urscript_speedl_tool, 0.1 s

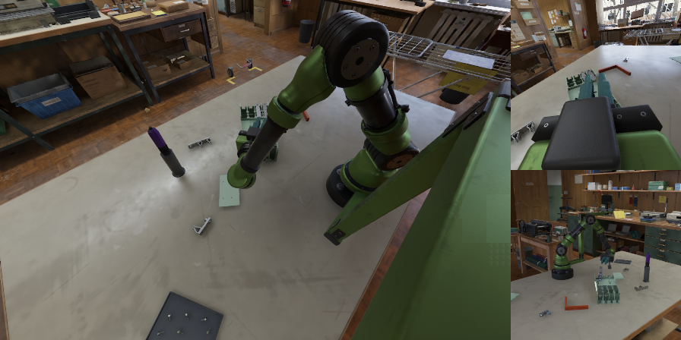R 21 364 448, 25 2 97, 97 -6 -25, 13. Camera 536, 0 81 58, 100 0 0

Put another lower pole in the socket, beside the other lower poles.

speedl(in_tool([-0.086, 0.023, 0.028, -0.07, 0.22, 0.19]), a=5)
rq_move(220)
